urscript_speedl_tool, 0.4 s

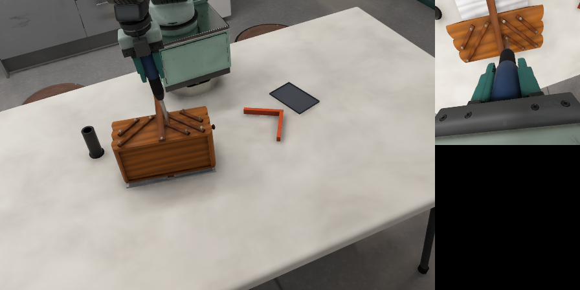R -206 582 845, 8 100 0, 98 -8 17, 34. Camera 920, -5 70 71, 100 8 0

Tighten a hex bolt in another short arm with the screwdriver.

speedl(in_tool([0.014, -0.001, 0.005, 0.00, 0.00, 0.00]), a=5)
rq_move(252)
